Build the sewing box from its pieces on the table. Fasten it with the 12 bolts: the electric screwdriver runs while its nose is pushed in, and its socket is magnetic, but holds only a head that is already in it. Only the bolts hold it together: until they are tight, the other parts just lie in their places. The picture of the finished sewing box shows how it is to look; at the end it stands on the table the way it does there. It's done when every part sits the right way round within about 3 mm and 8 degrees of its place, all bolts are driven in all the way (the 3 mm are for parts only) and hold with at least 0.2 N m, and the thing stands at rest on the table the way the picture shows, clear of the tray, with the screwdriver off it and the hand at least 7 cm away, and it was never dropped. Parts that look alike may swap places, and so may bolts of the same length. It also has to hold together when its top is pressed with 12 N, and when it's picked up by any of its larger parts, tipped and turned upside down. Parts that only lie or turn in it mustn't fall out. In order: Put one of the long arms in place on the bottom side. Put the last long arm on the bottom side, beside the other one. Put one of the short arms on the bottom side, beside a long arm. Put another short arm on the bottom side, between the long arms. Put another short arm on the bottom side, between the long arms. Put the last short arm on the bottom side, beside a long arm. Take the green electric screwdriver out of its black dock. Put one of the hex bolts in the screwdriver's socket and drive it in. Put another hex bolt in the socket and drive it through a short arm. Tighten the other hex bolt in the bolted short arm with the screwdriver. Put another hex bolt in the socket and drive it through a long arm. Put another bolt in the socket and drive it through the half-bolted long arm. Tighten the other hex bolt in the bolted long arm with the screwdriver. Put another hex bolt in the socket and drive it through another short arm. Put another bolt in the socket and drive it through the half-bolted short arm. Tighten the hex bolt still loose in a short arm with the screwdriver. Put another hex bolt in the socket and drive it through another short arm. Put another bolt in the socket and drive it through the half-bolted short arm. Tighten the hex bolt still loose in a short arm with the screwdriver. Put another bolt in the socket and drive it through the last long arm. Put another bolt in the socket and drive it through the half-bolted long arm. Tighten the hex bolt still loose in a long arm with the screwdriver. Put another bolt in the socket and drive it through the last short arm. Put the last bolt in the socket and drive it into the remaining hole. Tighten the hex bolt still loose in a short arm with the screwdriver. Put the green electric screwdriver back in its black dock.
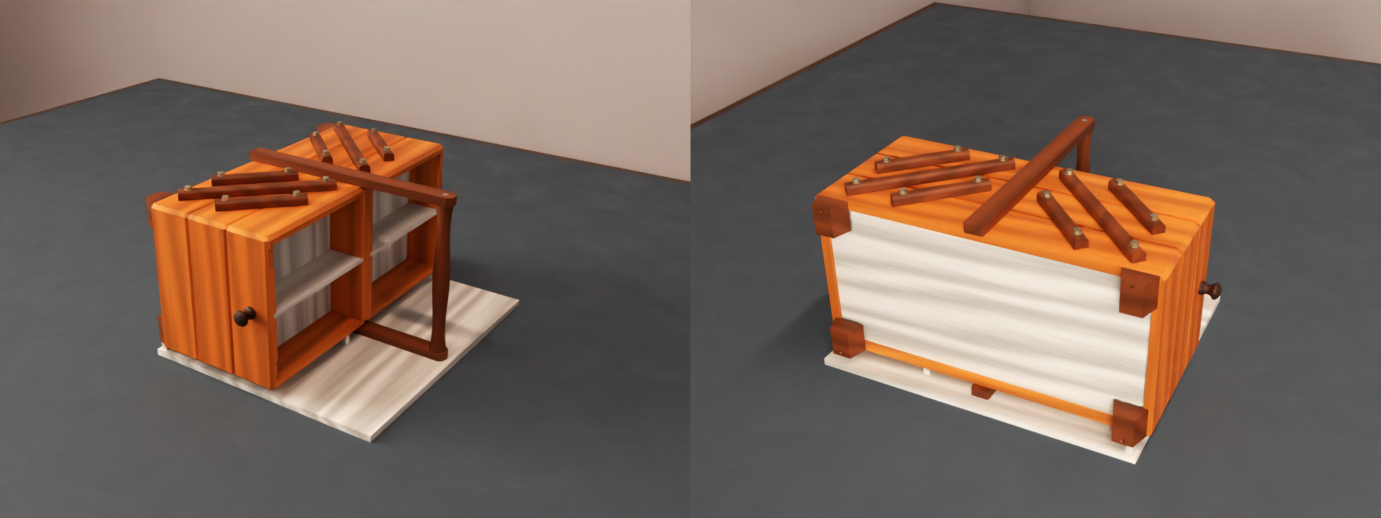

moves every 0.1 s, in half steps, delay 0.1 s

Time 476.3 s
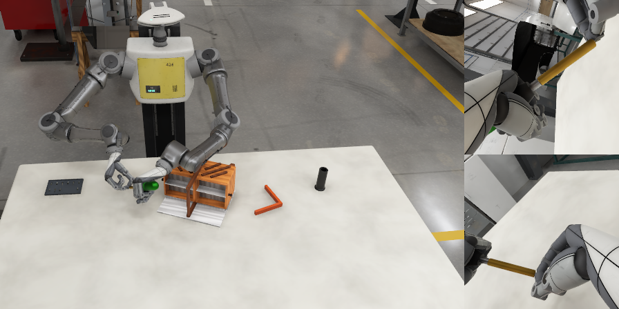C536 R415792584573552455434537435000t519545622i519556624m507547574r489544567e319775668 L433784553495574433585538535000t522436615i522459573m506460573r490464567e505762667

R508496507489510509500t499502499e526522494 Lm500491488
R506500502498500502500t499502499e516522503
R502502500509492493500t499502499
R498500498515484483500t499502499 Lr498490491
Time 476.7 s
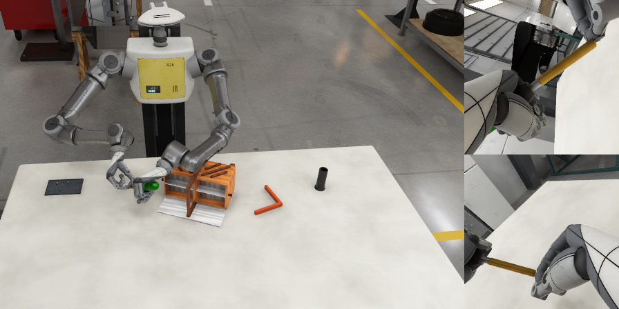C536 R415792584573552456434537435000t519544622i519556624m507547574r489544567e322778668 L433784553495574433586538535000t522436615i522459573m506460573r490464568e505762667

R496498498517480481500t499502499 Li501492487
R498496500515484485500t499503499
R500496500509490491500t499503499 Lm499491488
R502498502500500500500t499503499
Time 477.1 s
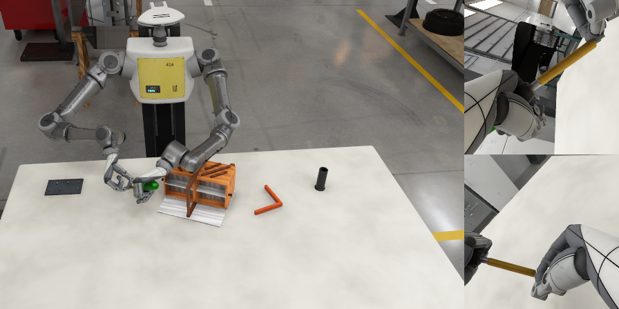C536 R416792585582548468445549432000t519544622i520556624m507547574r489544567e317776670 L433784553495574433586538535000t522436615i522459573m506461573r490464567e505762667

R502498504491508507500t499503499
R501500508489510511500t499503499
R501502510491510509500t499503499
R499504508t499503499 Lm500491488
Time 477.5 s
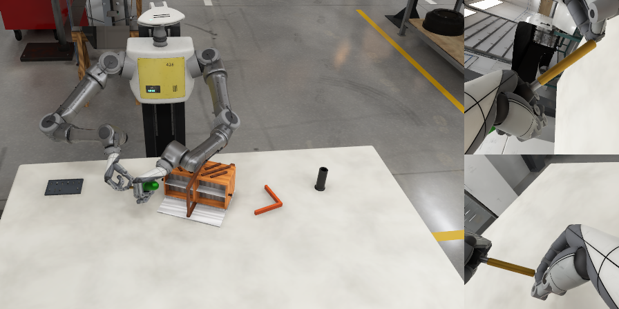C536 R415793585576551459437541434000t519544623i519556624m507547574r489544567e319778670 L433784553495574433586538535000t522436615i522459573m506461573r490464567e505762667

R498504506498502502500t499503499 Lr499490491
R498500506t499503499
Rt499503499
Rt499502499
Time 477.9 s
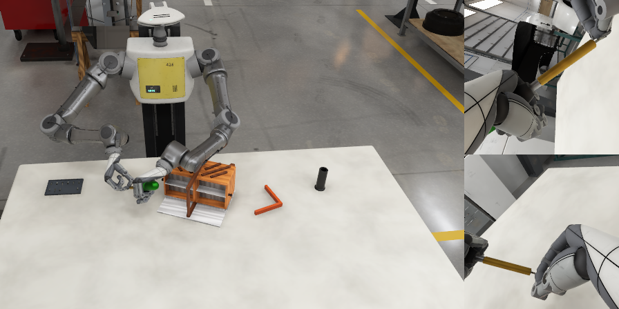C536 R414794586576551459437540434000t519545623i520556624m507547574r489544567e319779670 L433784553495574433586538535000t522436615i522459573m506461573r490464567e505762667

Rt499502499 Li500492487
Rt499502499 Lr500489491
Rt499502499
Rt499502499
Rt499502499
Rt499502499 Lm501491488
Rt499502499
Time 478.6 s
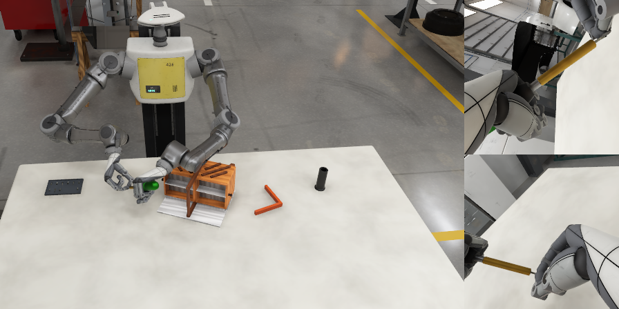C536 R414793586576551459437540434000t519544622i520556624m507547574r489544567e319779670 L433784553495574433586538535000t522436615i521459573m506460573r490464567e505762667

Rt499502499
Rt499502499
Rt499502499 Lr499490492
Rt499502499
Rt499503499 Li501492487m500491488
Rt499503499 Lr498490491
Rt499503499
Rt499502499
Rt499502499
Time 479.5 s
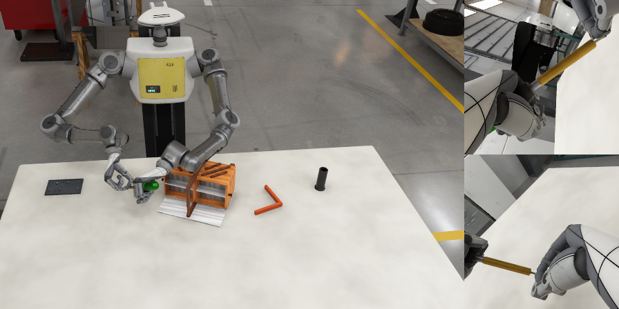C536 R414793586576551459437540434000t519544622i520556624m507547574r489544567e319779670 L433784553495574433586538535000t522436615i522459573m506461573r490464567e505762667

Rt499502499
Rt499503499
Rt499503499 Lm499491488
Rt499502499 Lr499489492
Rt499502499
Rt499502499
Rt499503499
Rt499503499
Rt499503499 Lm500491488
Rt499502499
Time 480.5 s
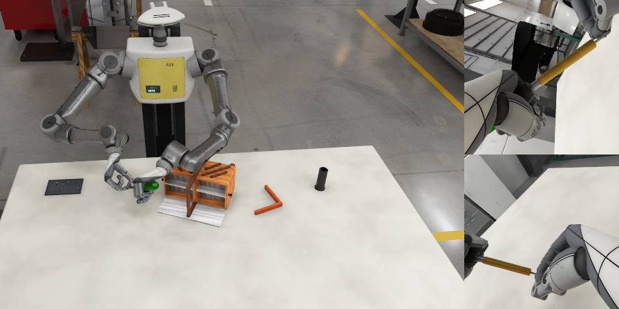C536 R414793586576551459437540434000t519544622i520556624m507547574r489544567e319779670 L433784553495574433586538535000t522436615i522459573m506460573r490464567e505762667

Rt499502499
Rt499502499 Lr500490491
R502500502t499502499i500498499
Rt500501500i500499500 L504494504
R502500504t500499500i500501500 L506492502
R498500506 L508486497m501491488
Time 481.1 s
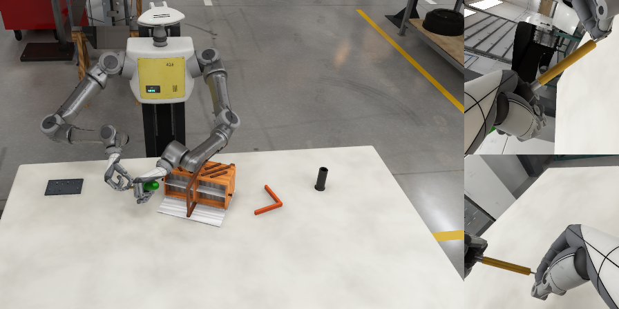C536 R414794586576551459437540434000t519544622i520556624m507547574r489544567e319779670 L434784553495574433586538535000t522436615i522459573m506461573r490464567e505762667

R493504512m500500501r500500501 L512482495500500500500
R487506517502502502500t499496500i499504500m500500502r500499502 L518478497498502498500
R476512525504504506500t499494500i499506500m500500502r500499503 L523470512494504496500r499489492
R460520535507508514500t499495500m500500502r500499503 L525458542489510489500
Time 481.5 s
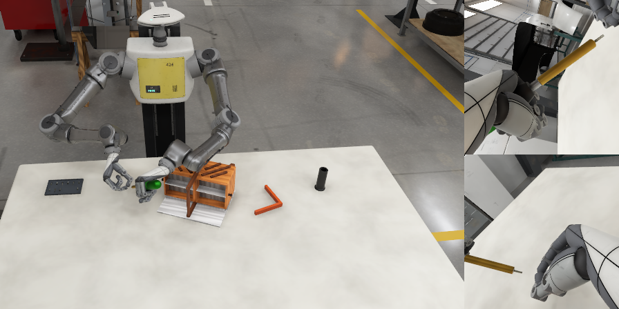C536 R410796589574553458435540435000t518541622i519560624m507547576r489544569e316780673 L437780552495572431587537533000t522436615i522459573m506460573r490464567e507761667

R443524546513512521500m500500502 L526448568481514485500m500491488
R432528552516516525500m500500502e467480514 L529444584477518482500
R428530553516516525500m500500502r500500501 L532442590477520480500r498490491
R426532551518516525500m500500502 L534444590477518482500
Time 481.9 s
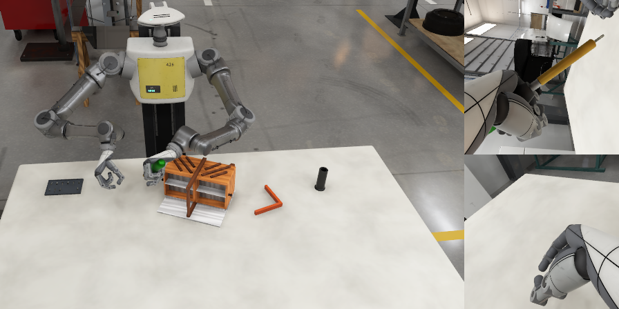C536 R392804601557570458421533448001t518538622i519563624m507547579r489543571e309777677 L444766570495558419595528514000t522436615i522459573m506460573r490464567e526759673

R427534549520516525500 L536446589477518484500m499491488
R426534551520516525500e475482512 L538452587477520484500
R426532553522516526500 L538456589473522484500
R426532551523516524500 L540466595471522484500
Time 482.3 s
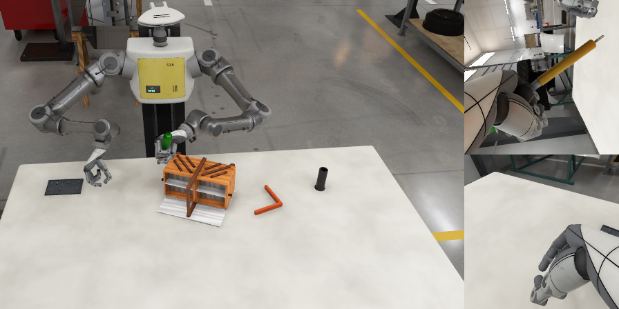C536 R374813612538585463410525463001t518538622i519563624m507547580r489543571e302773681 L451755588488541409598517495000t522436615i522459573m506461573r490464567e543758683

R427534549523518524500 L542472599471520486500e574496565
R424538551525518524500 L542476599469520486500
R427538549525516522500e481488517 L542480597469522488500
R431536546523514520500 L540494595469522490500
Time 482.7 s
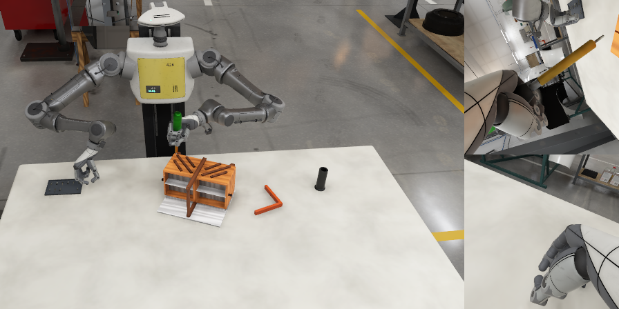C536 R359820623523594473404516476001t518538622i519563624m507547580r489543571e297771686 L458749606479523405598505479000t522436615i522459573m506461573r490464567e559758700

R443528538519512515500 L535506580472518492500r499489492
R466516526513508511500 L522518556480514495500m500491489
R483506515508506507500 L512520531488508497500
R494502506 L503514512
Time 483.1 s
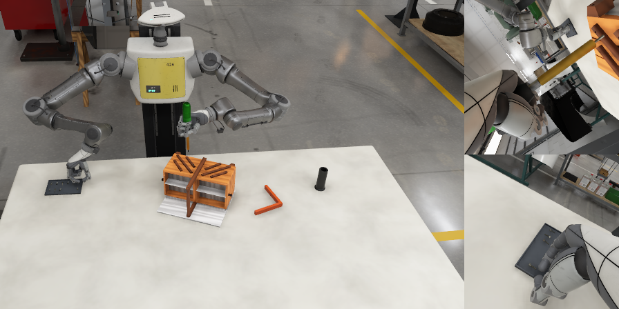C536 R350824630513597481402510484001t518538622i519563624m507547580r489543571e295770689 L463751619469508405595497469000t522436615i522459573m506460573r490464567e564768713

L500508504
hold
hold
Lm501491488r500490491
hold
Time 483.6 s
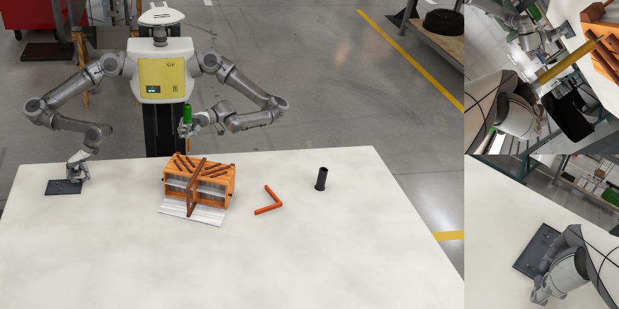C536 R349824630513597482402510484001t518538622i519563624m507547580r489543571e295770689 L463752619469508405595497469000t522436615i522459573m506460573r490464567e564770714

hold
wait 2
Lr499489492
Lm500491489
hold
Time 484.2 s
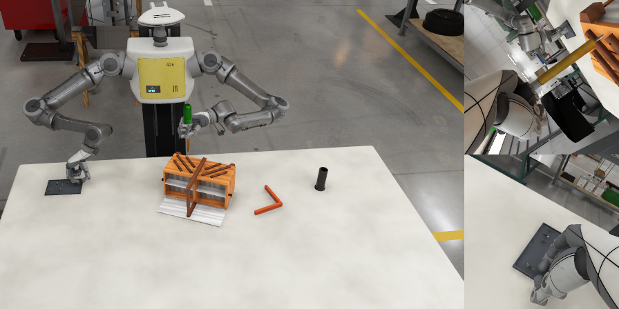C536 R349824630513597482402510484001t518538622i519563624m507547580r489543571e295770689 L463752619469508405595497469000t522436615i522459573m506460573r490464567e564770714

hold
hold
Lr498490492
Lm499491489
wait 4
Li500492487
hold
Lm500491488
hold
hold
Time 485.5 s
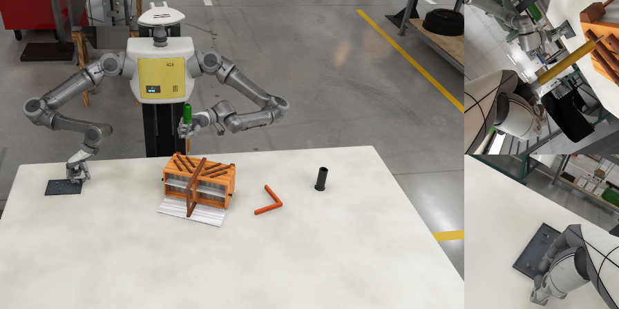C536 R349824630513597482402510484001t518538622i519563624m507547580r489543571e295770689 L463752619469508405595497469000t522436615i521459573m506460573r490464567e564770714

Lr500490491
hold
Lm501491488
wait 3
Re497474488
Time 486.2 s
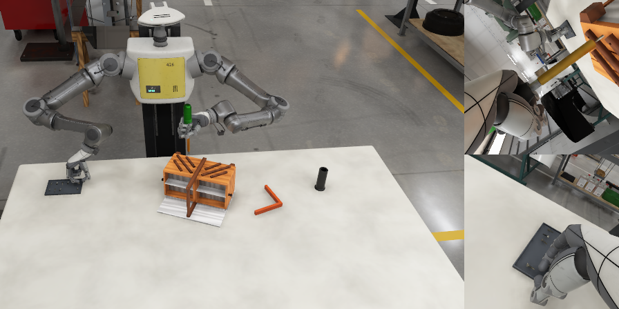C536 R349824630513597482402510484001t518538622i519563624m507547580r489543571e295770689 L463752619469508405595497469000t522436615i521459573m506461573r490464567e564770714

Re493448480
Re493442478 Lr499489492
Re495444478
Li501492487m500491489
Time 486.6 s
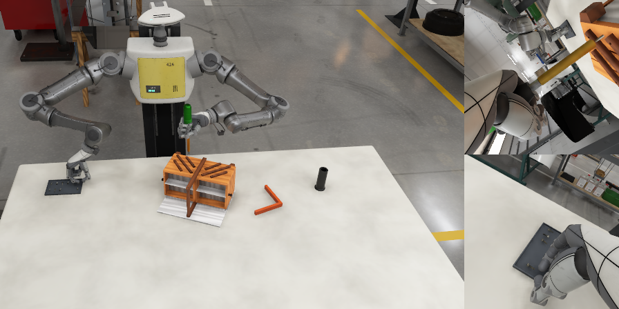C536 R349825630513597481402510484001t518538622i519563624m507547580r489543571e293759685 L463752619469508405595497469000t522436615i521459573m506461573r490464567e564770714

Re500484494
hold
hold
hold
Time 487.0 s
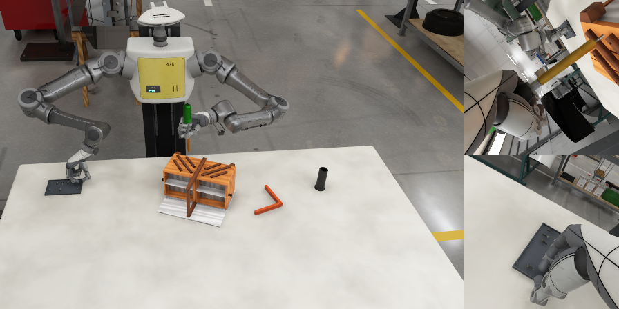C536 R349824630513597482402510484001t518538622i519563624m507547580r489543571e293756684 L463752619469508405595497469000t522436615i522459573m506460573r490464567e564770714

hold
Lr498490492
Lm499491489
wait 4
Rt500501500i500499500
R498500500t500502499i500498499 L498498498
R494504494t500503499i500497499m500500498r500501498 L498500494m500491488
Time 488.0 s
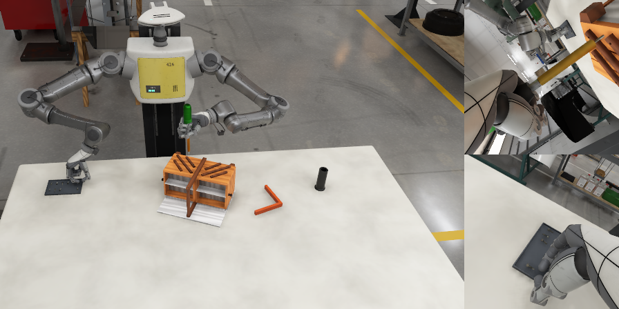C536 R349825629513597482402510484000t518539622i519563624m507547580r489543571e293757684 L463752619469508405595497469000t522436615i522459573m505460573r489464567e564770714

R491508487500498500500m500500497r500500497 L497500490r500489491
R487512481r500500497 L495500488
R487514483t500501500m500501498r500500498 L495500490
R491514489t500499501i500501501m500500502r500500503 L497500492
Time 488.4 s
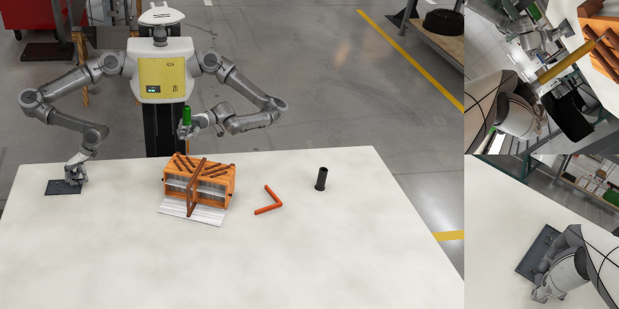C536 R347827626513598482402510484000t518541622i519561623m507547577r489543568e293757684 L462753616469508405595497469000t522436615i522459573m506461573r490464567e562771712

R496510498 L498502498m501491488
R500504502m500500502 L500504502
R502500502m500501502 L502502504
L504498504
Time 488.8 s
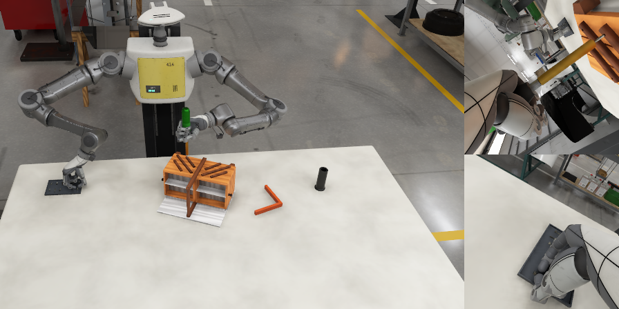C536 R346829625513597482402510483000t518540622i519562624m507547579r489543572e293758685 L462754615469508405595497469000t522436615i522459573m506461573r490464567e561773712

L502498504
L496498504
L496498502m500491489r498490492
L502496498
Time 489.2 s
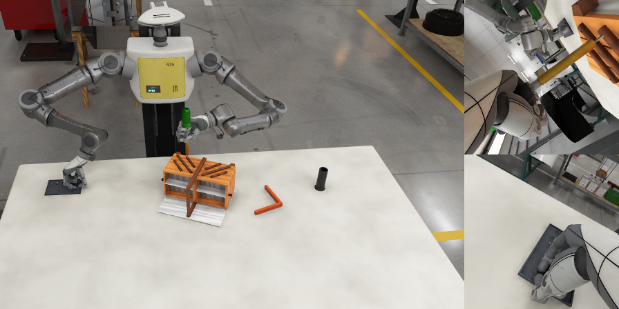C536 R346829625513597482402510483000t518540622i519562624m507547580r489543572e293758685 L462754615469508405595497469000t522436615i522459573m506461573r490464567e561772712

L502496498
L496498500
L498498502
L502498500
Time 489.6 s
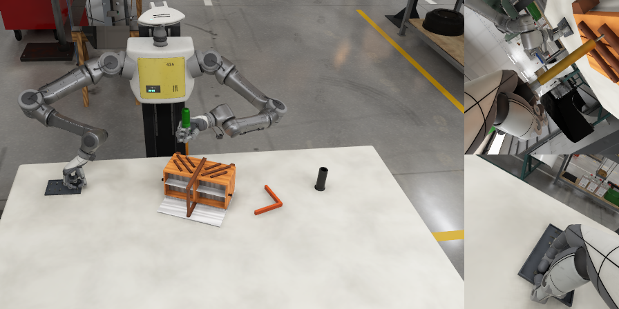C536 R346829625513597482402510483000t518540622i519562624m507547580r489543572e293758685 L461754615469508405595497469000t522436615i522459573m506461573r490464567e561772711

Lm499491489
L498496504
L498496506
L502498506
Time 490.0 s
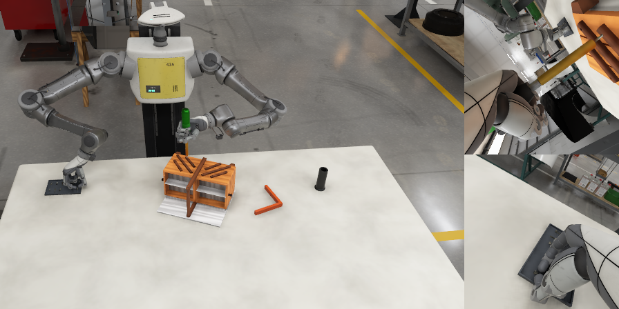C536 R346829625513597482402510483000t518540622i519562624m507547580r489543572e293758685 L461754615469508405595497469000t522436615i522459573m505461573r490464567e561772711

hold
L502498504r500489492
hold
Lm500491488
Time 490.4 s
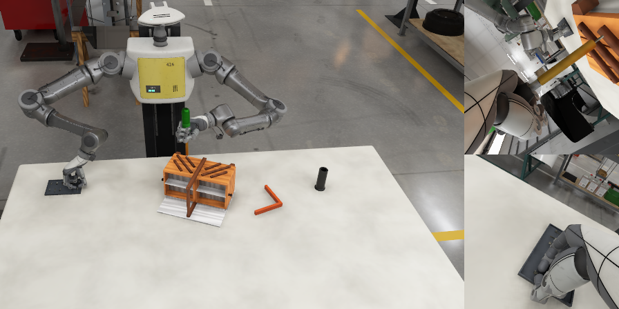C536 R346829625513597482402510483000t518540622i519562624m507547580r489543572e293758685 L462754615469508405595497469000t522436615i522459573m505460573r490464567e561773712

hold
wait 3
R500500500 Lm501491488r499490491
R500502500
R500504500
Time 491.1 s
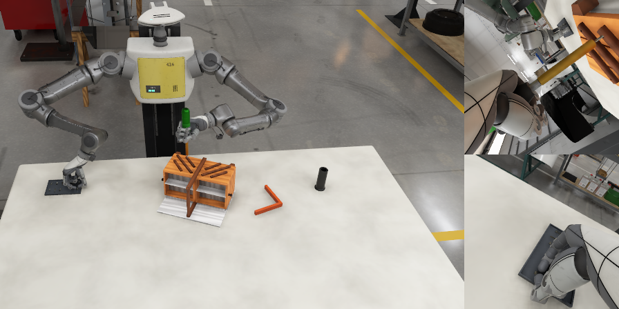C536 R346830625513597482402510483000t518540622i519562624m507547580r489543572e293758685 L462754615469508405595497469000t522436615i522459573m506461573r490464567e561773712

hold
R500502502
Ri500499500
Rt500503501i500496500 Lm500491489r498489492
R500504502t500504501i500495500
Ri501495500
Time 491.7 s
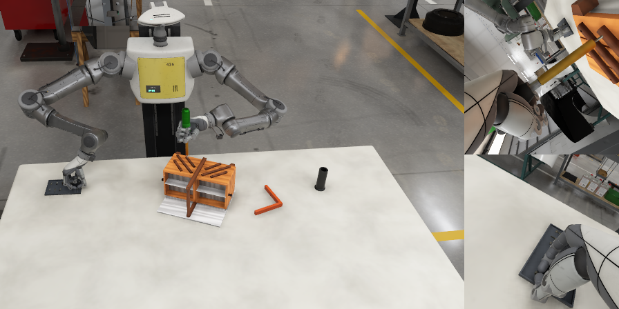C536 R346830625513597482402510483000t518543622i519558624m507547580r489543572e293758685 L462754615469508405595497469000t522436615i522459573m506461573r490464567e561773712

Rt500501499i500498499
Rt501504498i501496498m500500498r500500497
Rm500500496
Rt500504499r500500497 Lm499491489
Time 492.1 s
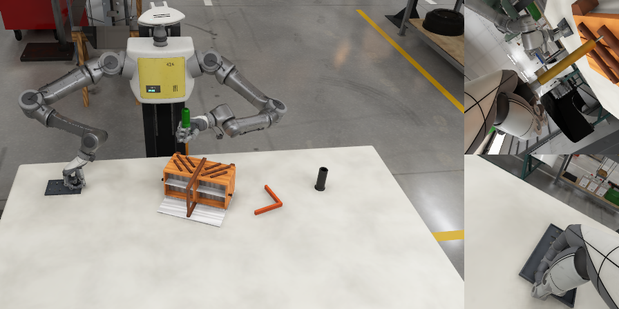C536 R346830625513597482402510483000t519544622i520556623m507547577r489543569e293758685 L462754615469508405595497469000t522436615i522459573m506460573r490464567e561773712

Rm500500497r500500497
Rm500500497r500500497e510574525
Rt500503499i500497499m500500497r500500497 Lr499490491
Ri500498499m500500497r500501498
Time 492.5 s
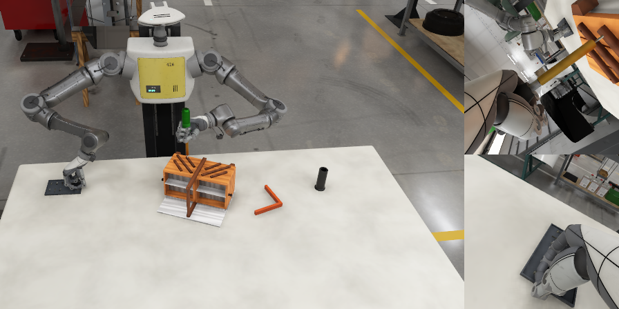C536 R346830625513597482402510483000t519544622i520556623m507548574r489544565e294767688 L462754615469508405595497469000t522436615i522459573m505460573r490464567e561773712

hold
Rt500502499i500499499m499500500 Lm500491488
Ri500499500m500500501
Rr500500501
